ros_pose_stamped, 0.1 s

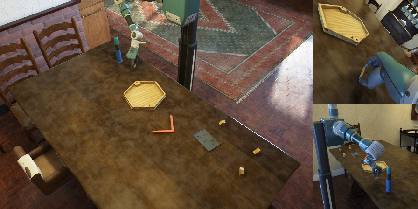R 337 -166 820, 1 0 -100, 91 41 1, 22, tips 15 22 124, 15 72 125, 6 45 63, -10 43 56, -22 42 51. Base. Camera 1261 1110 2011, -46 -51 -72, -73 68 -2
pose: {position: {x: 0.3374, y: -0.1660, z: 0.8197}, orientation: {x: 0.544, y: 0.839, z: 0.003, w: 0.002}}
gripper: {position: 0.0216}
thumb: {thumb_x: 0.0151, thumb_y: 0.0219, thumb_z: 0.1242}
index: {index_x: 0.0147, index_y: 0.0722, index_z: 0.1250}
middle: {middle_x: 0.0062, middle_y: 0.0448, middle_z: 0.0629}
ring: {ring_x: -0.0101, ring_y: 0.0429, ring_z: 0.0557}
little: {little_x: -0.0217, little_y: 0.0419, little_z: 0.0509}
base: {forward: 0.0000, left: 0.0000, turn_left: 0.000}

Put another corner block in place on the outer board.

pose: {position: {x: 0.3667, y: -0.1391, z: 0.8444}, orientation: {x: 0.525, y: 0.851, z: 0.004, w: 0.001}}
gripper: {position: 0.0065}
thumb: {thumb_x: 0.0151, thumb_y: 0.0318, thumb_z: 0.1224}
index: {index_x: 0.0160, index_y: 0.0618, index_z: 0.1232}
middle: {middle_x: 0.0062, middle_y: 0.0448, middle_z: 0.0628}
ring: {ring_x: -0.0106, ring_y: 0.0427, ring_z: 0.0558}
little: {little_x: -0.0214, little_y: 0.0418, little_z: 0.0510}
